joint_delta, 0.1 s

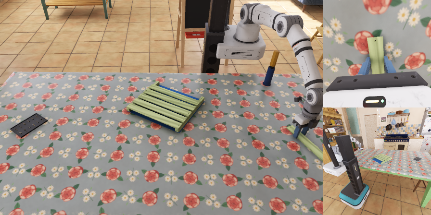R joints 76 73 50 0 57 -13, 229 -703 773, -1 0 -100, 89 45 -1, 39. Torso joints 518. Base. Camera -348 -1639 1672, -7 77 -64, 100 9 0

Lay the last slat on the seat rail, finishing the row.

R503481518500501505485
